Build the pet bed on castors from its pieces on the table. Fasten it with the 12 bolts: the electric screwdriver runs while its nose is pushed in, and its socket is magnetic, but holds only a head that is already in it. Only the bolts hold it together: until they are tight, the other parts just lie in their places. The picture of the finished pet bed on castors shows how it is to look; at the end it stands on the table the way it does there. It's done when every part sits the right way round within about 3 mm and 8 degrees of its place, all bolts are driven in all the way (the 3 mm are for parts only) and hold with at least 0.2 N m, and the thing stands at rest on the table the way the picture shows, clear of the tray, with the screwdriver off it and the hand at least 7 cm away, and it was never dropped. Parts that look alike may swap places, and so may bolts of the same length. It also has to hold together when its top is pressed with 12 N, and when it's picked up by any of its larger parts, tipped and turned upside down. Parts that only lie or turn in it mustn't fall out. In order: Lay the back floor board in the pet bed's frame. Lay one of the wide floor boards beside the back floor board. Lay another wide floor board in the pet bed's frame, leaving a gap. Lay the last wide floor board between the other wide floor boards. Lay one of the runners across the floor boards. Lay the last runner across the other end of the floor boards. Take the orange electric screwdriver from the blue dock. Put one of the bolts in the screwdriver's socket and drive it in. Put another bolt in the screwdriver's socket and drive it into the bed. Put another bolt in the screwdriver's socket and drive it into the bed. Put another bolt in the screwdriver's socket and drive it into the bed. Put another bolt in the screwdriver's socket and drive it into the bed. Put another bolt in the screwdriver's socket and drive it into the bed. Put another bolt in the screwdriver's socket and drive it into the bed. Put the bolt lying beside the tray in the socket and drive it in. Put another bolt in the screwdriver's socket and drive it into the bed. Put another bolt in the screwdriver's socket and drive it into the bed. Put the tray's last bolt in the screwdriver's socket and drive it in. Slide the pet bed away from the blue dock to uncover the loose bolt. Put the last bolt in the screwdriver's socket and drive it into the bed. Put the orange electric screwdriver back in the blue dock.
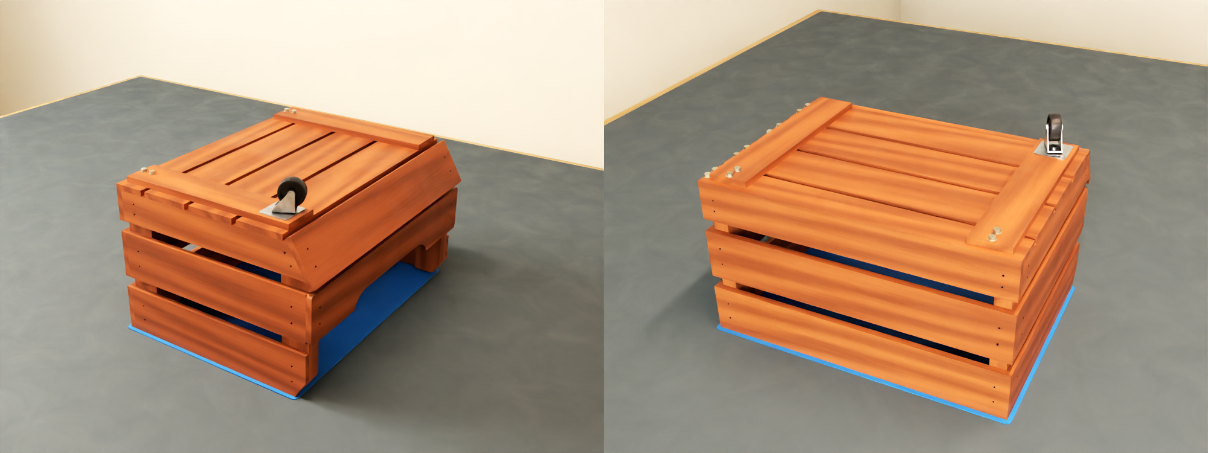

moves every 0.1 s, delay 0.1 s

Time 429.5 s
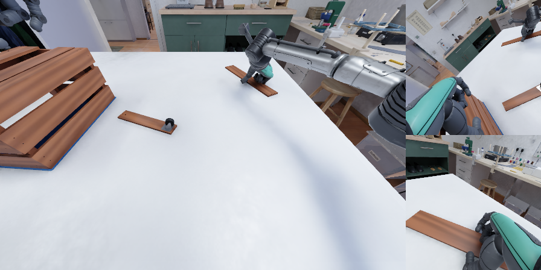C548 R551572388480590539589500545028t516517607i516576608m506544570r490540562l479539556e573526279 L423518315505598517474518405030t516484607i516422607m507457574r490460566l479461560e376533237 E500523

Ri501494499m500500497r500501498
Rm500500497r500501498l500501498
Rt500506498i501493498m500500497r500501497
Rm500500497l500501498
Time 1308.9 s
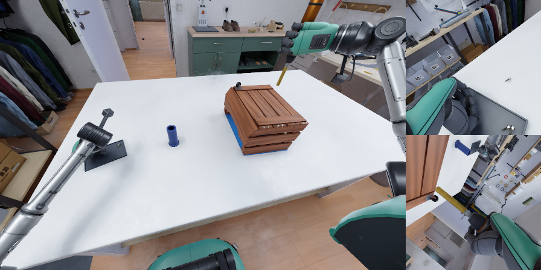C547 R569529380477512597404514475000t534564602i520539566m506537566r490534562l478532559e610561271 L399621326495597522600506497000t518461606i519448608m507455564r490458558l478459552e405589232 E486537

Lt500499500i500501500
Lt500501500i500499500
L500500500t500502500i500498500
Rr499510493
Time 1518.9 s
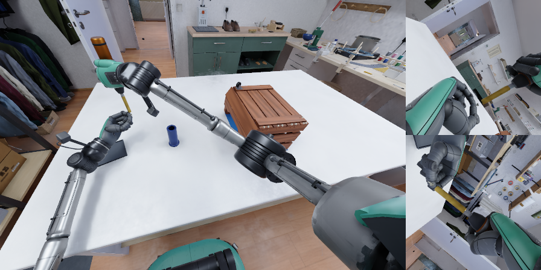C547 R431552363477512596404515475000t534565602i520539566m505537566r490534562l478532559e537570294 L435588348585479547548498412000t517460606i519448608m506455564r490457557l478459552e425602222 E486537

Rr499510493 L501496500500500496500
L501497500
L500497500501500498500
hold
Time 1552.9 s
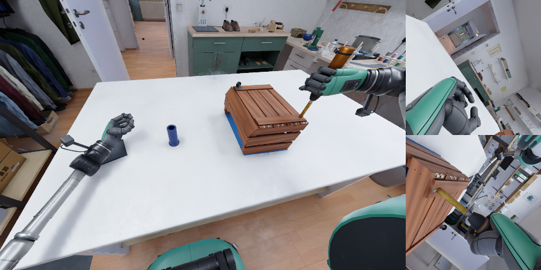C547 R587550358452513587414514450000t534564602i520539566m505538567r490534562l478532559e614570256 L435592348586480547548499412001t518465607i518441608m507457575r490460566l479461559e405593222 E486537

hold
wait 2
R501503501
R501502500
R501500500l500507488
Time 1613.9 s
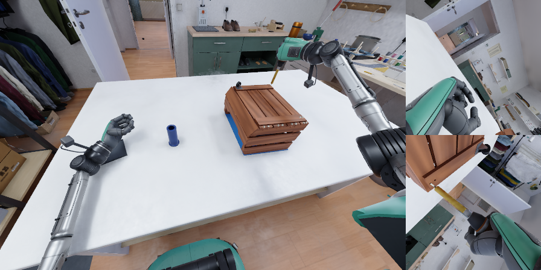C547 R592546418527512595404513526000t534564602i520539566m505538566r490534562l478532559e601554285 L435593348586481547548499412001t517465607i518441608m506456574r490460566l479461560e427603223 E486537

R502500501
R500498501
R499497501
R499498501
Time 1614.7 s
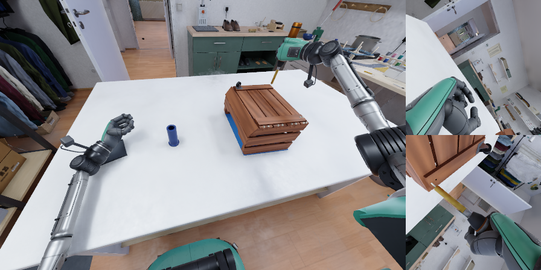C547 R592546418527512595404514526000t534564602i520539566m505538566r490534562l478532559e600554286 L435593348586481547548499412001t517465607i518441608m506456574r490460566l479461560e427603223 E486537

R499498498
R500498498m499509492r499510492
R501498498
R502499498
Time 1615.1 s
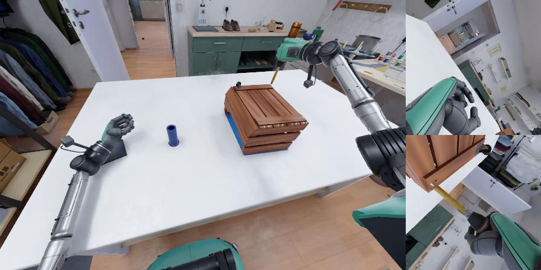C547 R592546418527512595404514526000t534564602i520539566m505537566r491534562l478532559e601554285 L435593348586481547548499412001t517465607i518441608m506456574r490460566l479461560e427603223 E486537

R502499499
R501499500
R500498501m500510493
R500498501
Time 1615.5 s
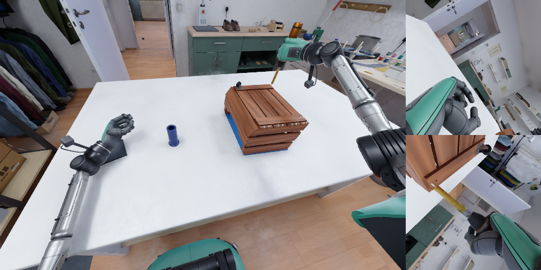C547 R592546418527512595404514526000t534564602i520539566m505537566r491534562l478532559e601554285 L435593348586481547548499412001t517465607i518441608m506456574r490460566l479461560e427603223 E486537

R500499501
Ri501507491l500507489
R499499500
hold
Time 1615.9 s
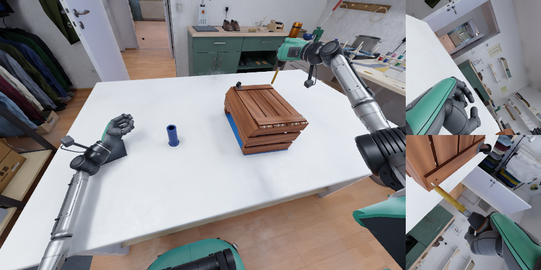C547 R592546418527512595404514526000t534564602i520539566m505537566r491534562l478532559e600554286 L435593348586481547548499412001t517465607i518441608m506456574r490460566l479461560e427603223 E486537

R499499499
hold
hold
hold
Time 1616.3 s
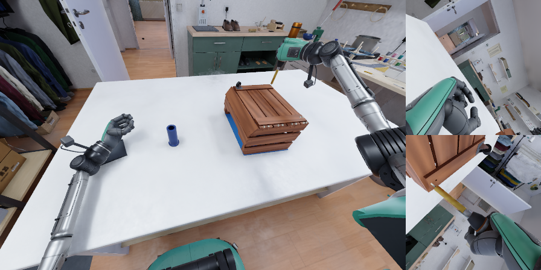C547 R592546418527512595404514526000t534564602i520539566m505537566r491534562l478532559e600554286 L435593348586481547548499412001t517465607i518441608m506456574r490460566l479461560e427603223 E486537

hold
hold
hold
hold
Rm500510493
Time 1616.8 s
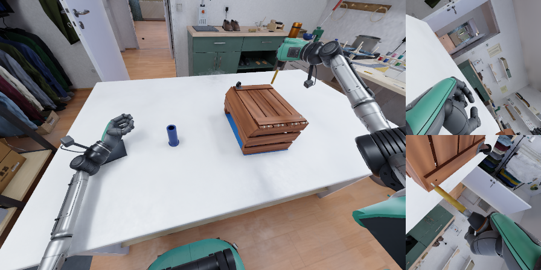C547 R592546418527512595404514526000t534564602i520539566m505537566r491534562l478532559e600554286 L435593348586481547548499412001t517465607i518441608m506456574r490460566l479461560e427603223 E486537

R500499499
R500500498
R500502498
R500502499
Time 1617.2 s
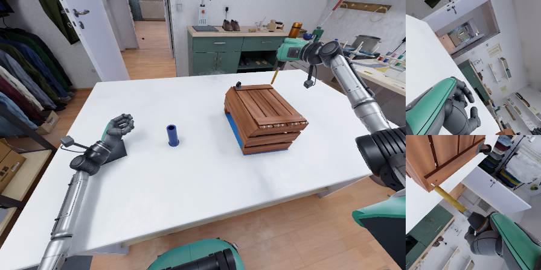C547 R592546418527512595404514526000t534564602i520539566m506538566r491534562l478532559e601554285 L435593348586481547548499412001t517465607i518441608m506456574r490460566l479461560e427603223 E486537

R500501499
R500501500
Rr499510493
R500501501i500508491
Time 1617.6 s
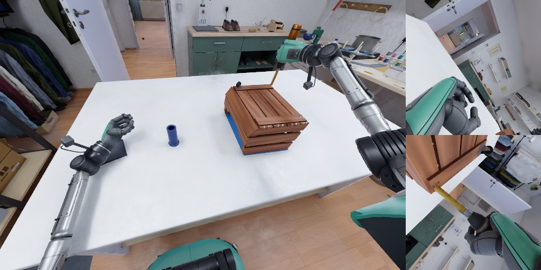C547 R592547418527512595404514526000t534564602i520539566m506538566r491534562l478532559e601555285 L435593348586481547548499412001t517465607i518441608m506456574r490460566l479461560e427603223 E486537

R500502501
R500503501
hold
R500504501
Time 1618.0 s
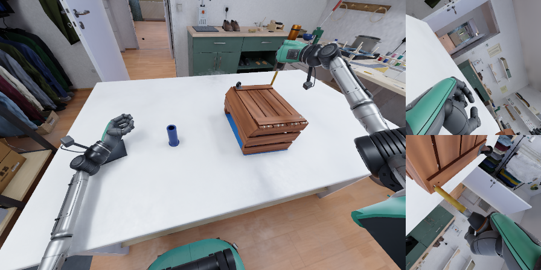C547 R592548418527513595404514526000t534564602i520539566m506538566r491534562l478532559e600555286 L435593348586481547548499412001t517465607i518441608m506456574r490460566l479461560e427603224 E486537

hold
R500504501l501507489
hold
R500504500
hold
R500505501
Rr499510492
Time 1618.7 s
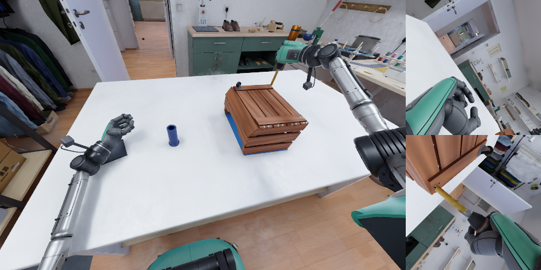C547 R592548418527513595404513526000t534564602i520539566m506538566r491534562l478532559e600555286 L435593348586481547548499412001t517465607i518441608m506456574r490460566l479461560e427603224 E486537

hold
R499505501
hold
R499505501501500499500
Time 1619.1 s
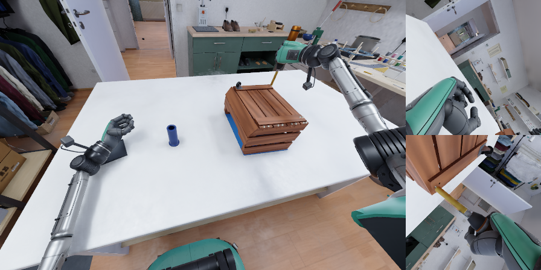C547 R592548418527513595404513526000t534564602i520539566m506538566r491534562l478532559e600555286 L435593348586480547548499412001t517465607i518441608m506456574r490460566l479461560e427603224 E486537

R500505501
hold
R500506501
hold
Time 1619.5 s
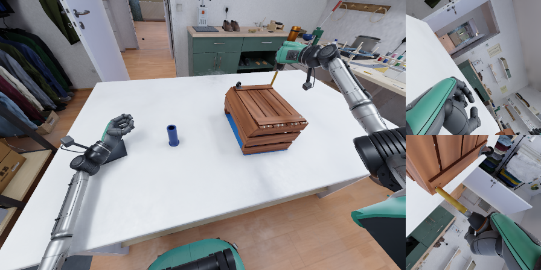C547 R592549418527513595404514526000t534564602i520539566m506538566r491534562l478532559e600555286 L435593348586480547548499412001t517465607i518441608m506456574r490460566l479461560e427603224 E486537

Ri501507491
R500506501
hold
hold
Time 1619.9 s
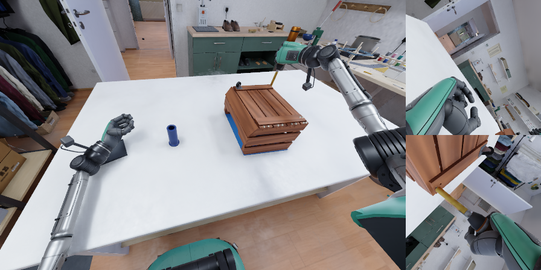C547 R592549418527513595404513526000t534564602i520539566m506538566r491534562l478532559e600555286 L435593348586480547548499412001t517465607i518441608m506456574r490460566l479461560e427603224 E486537

R500506501
Rl500507490
R500506502
R499507502
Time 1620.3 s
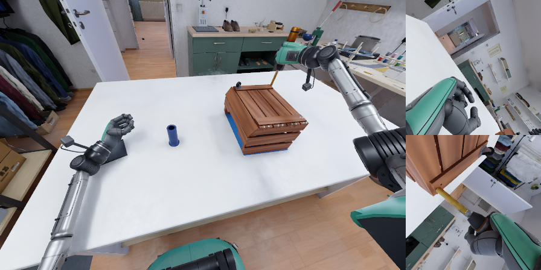C547 R592549418527513595404513526000t534564602i520539566m506538566r491534562l478532559e600555286 L435593348586480547548499412001t517465607i518441608m506456574r490460566l479461560e427603224 E486537

hold
hold
R500506501
hold
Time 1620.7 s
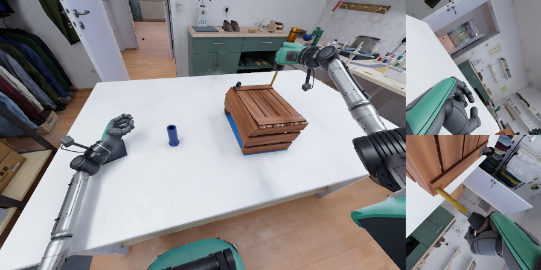C547 R592550418527514595404513526000t534564602i520539566m505538566r491534562l478532559e600555286 L435593348586480547548499412001t517465607i518441608m506456574r490460566l479461560e427603224 E486537

hold
hold
hold
Rr498510493
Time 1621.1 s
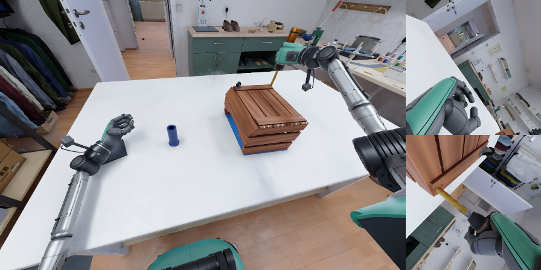C547 R592550418527513595404513526000t534564602i520539566m506538566r491534562l478532559e600555286 L435593348586480547548499412001t517465607i518441608m506456574r490460566l479461560e427603224 E486537

hold
Rl501507489
hold
hold
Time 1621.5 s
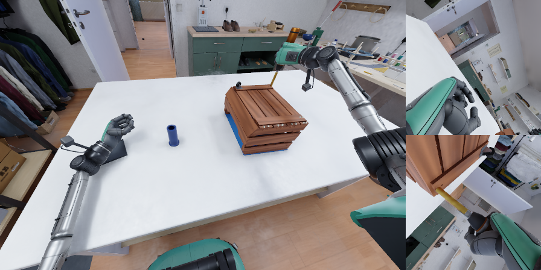C547 R592550418527513595404513526000t534564602i520539566m505538566r490534562l478532559e600555286 L435593348586480547548499412001t517465607i518441608m506456574r490460566l479461560e427603224 E486537

Rr499510492
hold
hold
hold
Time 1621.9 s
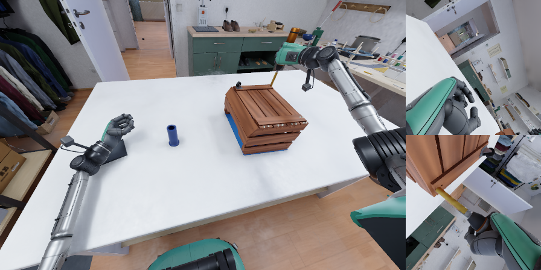C547 R592550418527513595404513525000t534564602i520539566m505538566r490534562l478532559e600555286 L435593348586480547548499412001t517465607i518441608m506456574r490460566l479461560e427603224 E486537

hold
Rl500507489
hold
R500506501
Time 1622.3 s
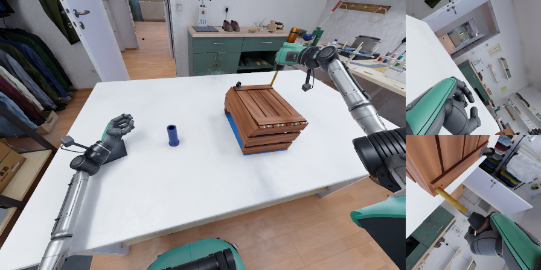C547 R592550418527514595404513526000t534564602i520539566m505538566r490534562l478532559e600555286 L435593348586480547548499412001t517465607i518441608m506456574r490460566l479461560e427603224 E486537

hold
Rr499510492
hold
Rl501507489
hold
Ri500508490
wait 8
R500504501
R499503501
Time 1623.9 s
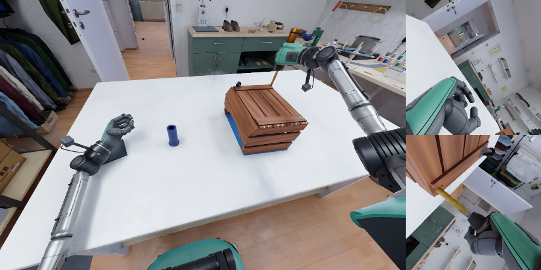C547 R592550418527513595404513526000t534564602i520539566m505538566r490534562l478532559e600555286 L435593348586480547548499412001t517465607i518441608m506456574r490460566l479461560e427603224 E486537

R499502501l500507489
R499500500
R499498499
R499497499
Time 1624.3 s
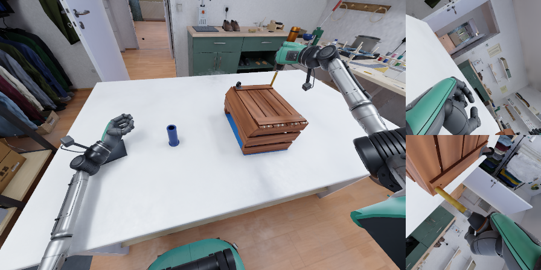C547 R592549418527513595404514526000t534564602i520539566m505538566r490534562l478532559e601555285 L435593348586481547548499412001t517465607i518441608m506456574r490460566l479461560e427603223 E486537

R500496499r500510493l501507489
R500494499m499509492
R500490499
R500486499
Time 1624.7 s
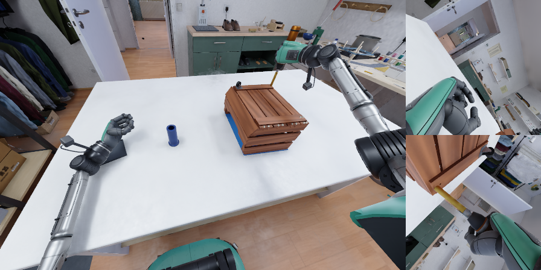C547 R592547418527512595404514526000t534564602i520539566m505537566r491534562l478532559e601555285 L435593348586481547548499412001t517465607i518441608m506456574r490460566l479461560e426603223 E486537

R500483498r499510492
R500480499l500507489
R500476499i501507491m500510493
R499475499r498510492e500487503
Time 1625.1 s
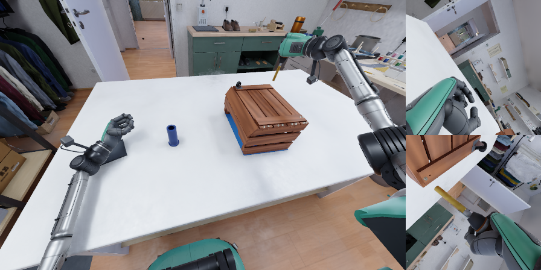C547 R592539418527512595404514526000t534564602i520539566m505537566r491534562l478532559e601552286 L435593348586481547548499412001t517465607i518441608m506456574r490460566l479461560e426603223 E486537

R499479499
R500485499
hold
hold
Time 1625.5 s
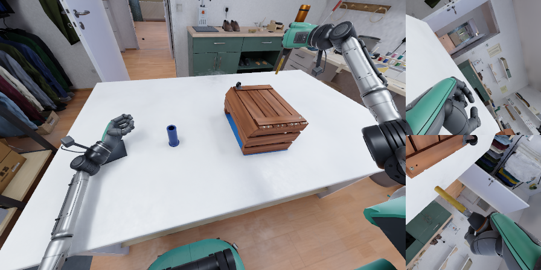C547 R592534418527512595404514526000t534564602i520539566m505538566r490534562l478532559e601549287 L435593348586481547548499412001t517465607i518441608m506456574r490460566l479461560e427603223 E486537

R500499499
R500498499
hold
hold
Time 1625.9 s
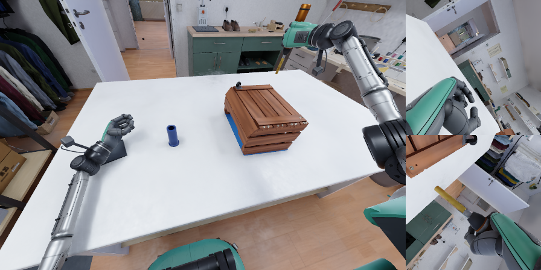C547 R592534418527512595404514526000t534564602i520539566m505538566r491534562l478532559e601549287 L435593348586481547548499412001t517465607i518441608m506456574r490460566l479461560e427603223 E486537

hold
hold
hold
hold
Rr499510493
hold
Rl501507489
hold
hold
Ri500508491
hold
Rm500510493
hold
hold
Rr499510492
hold
hold
Rl500507489
hold
hold
hold
Ri501507490
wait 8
Rm500509492
hold
hold
hold
Ri500508491
Rr498510492
hold
hold
hold
Rm499510493
hold
hold
hold
hold
Rm500510493
Rr499510493
hold
hold
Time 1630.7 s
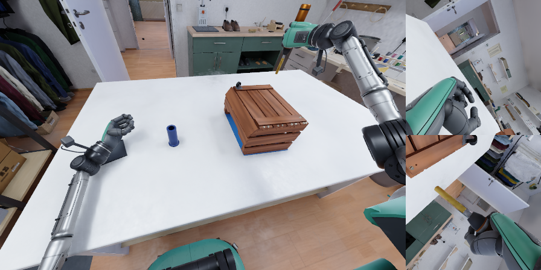C547 R592534418527512595404514526000t534564602i520539566m505538566r490534562l478532559e601549287 L435593348586481547548499412001t517465607i518441608m506456574r490460566l479461560e427603223 E486537

L500498499
Rr499510492l501507488 L500496499
L500494499
L500492499
L500492500
